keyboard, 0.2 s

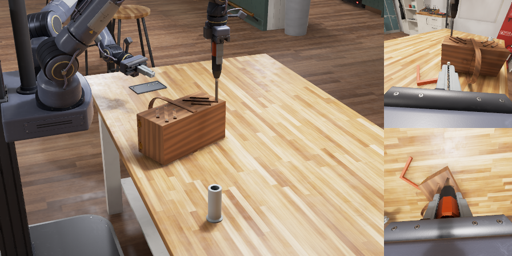R 81 599 1777, 1 100 0, 34 0 -94, 32. L -166 737 2006, 75 17 -64, -65 0 -76, 2. Base. Camera 1673, 0 44 90, 100 1 0

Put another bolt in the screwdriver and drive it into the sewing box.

R> x31 L> x1
